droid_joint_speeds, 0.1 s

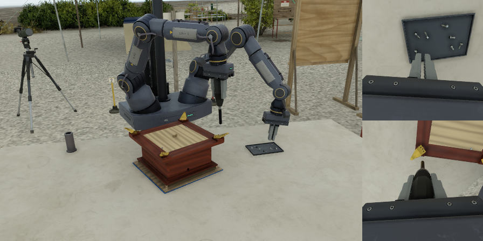R joints -25 46 3 57 -17 85 102, 554 -18 321, 1 6 -100, -95 -31 -2, 31. L joints -3 54 -33 83 20 47 123, 521 307 44, -3 -15 -99, -44 -89 14, 6. Torso joints 515. Base. Camera 1470 -656 659, -83 42 -37, 47 88 -3

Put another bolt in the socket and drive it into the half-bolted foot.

[0.01, 0.02, -0.06, 0.04, -0.07, 0.00, -0.03, 0.81, -0.30, 0.19, -0.38, 0.08, 0.10, -0.17, 0.84, 0.96, 0.001, 0.000, 0.000, 0.00]
